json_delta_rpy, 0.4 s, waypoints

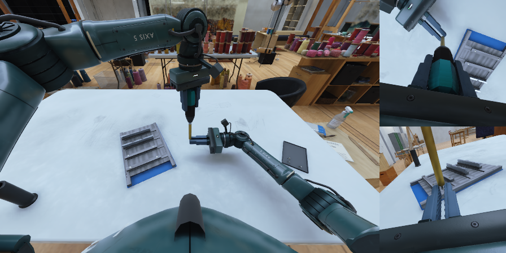R 480 -10 83, -1 100 -2, 100 1 0, 7. L 479 -1 262, 1 0 -100, -54 84 0, 34. Base. Head 0 42. Camera 113 0 494, 74 0 -67, 0 -100 0

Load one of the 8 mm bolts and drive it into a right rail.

{"right": {"position": {"x": -1.2, "y": -19.3, "z": 1.3}, "rotation": {"roll": -1.3, "pitch": 3.2, "yaw": 0.0}, "grip": 0.08}, "left": {"position": {"x": 0.6, "y": 8.8, "z": 15.5}, "grip": 0.00}, "base": {"forward": 0.0, "left": 0.2, "turn_left": 0.0}}
